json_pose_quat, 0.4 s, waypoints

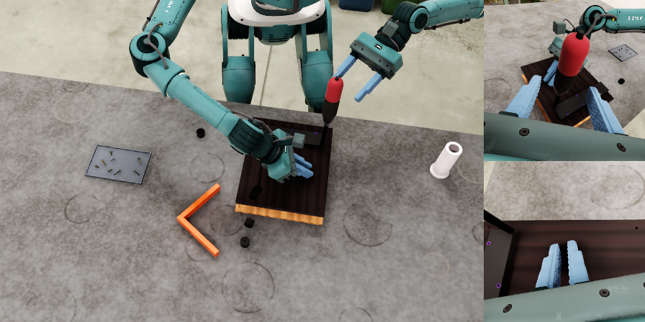R 553 -21 826, 3 71 -71, 100 -3 1, 11. L 443 73 988, 54 -72 -44, -82 -57 -6, 62. Base. Camera 1154 -239 1830, -54 6 -84, 10 100 0
{"right": {"position": [0.553, -0.021, 0.826], "rotation": [0.263, -0.663, -0.644, -0.277], "gripper": 0.011}, "left": {"position": [0.443, 0.073, 0.988], "rotation": [0.221, 0.746, -0.405, 0.480], "gripper": 0.062}, "base": [0.000, 0.000, 0.000]}

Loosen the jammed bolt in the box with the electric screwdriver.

{"right": {"position": [0.552, -0.021, 0.816], "rotation": [0.260, -0.664, -0.647, -0.270]}, "left": {"position": [0.466, 0.042, 0.969], "rotation": [0.222, 0.746, -0.405, 0.479]}}
